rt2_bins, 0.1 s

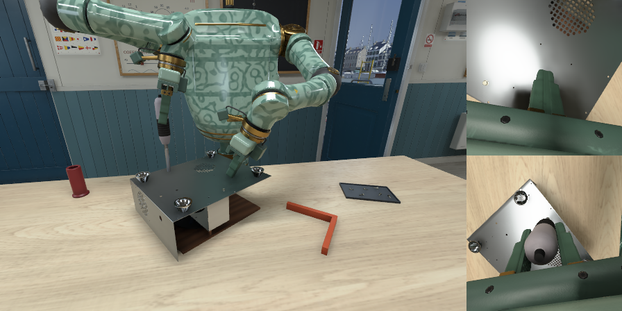R 384 -225 257, 7 -25 -96, -99 -12 -4, 31. L 458 -53 121, -26 -38 -89, -81 59 -1, 0. Base. Camera 980 -120 364, -93 13 -35, 14 99 -1

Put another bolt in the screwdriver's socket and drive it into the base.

0 128 128 128 128 128 128 207 128 128 128 128 128 128 255 128 128 128
